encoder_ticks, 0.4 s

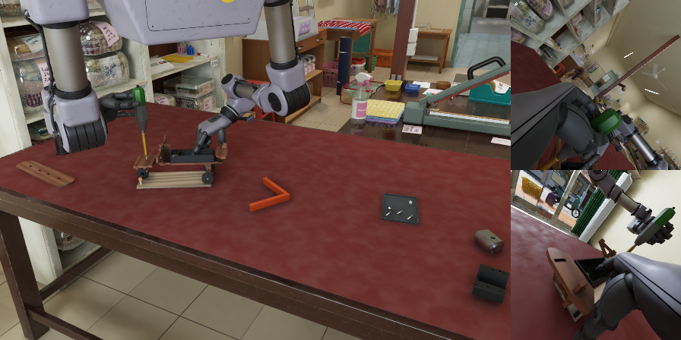R joints -2 15 90 67 -89 -91, 351 -207 830, 0 25 -97, 0 97 25, 73, tips 15 -13 123, 26 107 124, 5 44 74, -11 40 66, -27 38 60. L joints 7 -3 87 88 -83 3, 418 -19 1027, -51 -86 1, -86 50 -3, 25, tips 15 -25 125, 22 -65 126, 5 -65 125, -12 -66 121, -31 -59 109. Torso joints 593. Base. Camera -826 368 1391, 76 -49 -43, -55 -84 -1
2029,2215,3067,2805,1038,1008,73,15,-13,123,26,107,124,5,44,74,-11,40,66,-27,38,60,2128,2016,3038,3054,1103,2079,25,15,-25,125,22,-65,126,5,-65,125,-12,-66,121,-31,-59,109,593,0,0,2048

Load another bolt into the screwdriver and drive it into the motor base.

2027,2210,3069,2791,1040,1009,69,15,-13,123,25,98,126,5,44,74,-11,40,66,-27,38,59,2128,2016,3040,3054,1103,2081,10,21,-60,112,21,-44,118,5,-56,122,-14,-63,120,-33,-59,109,592,0,0,2048
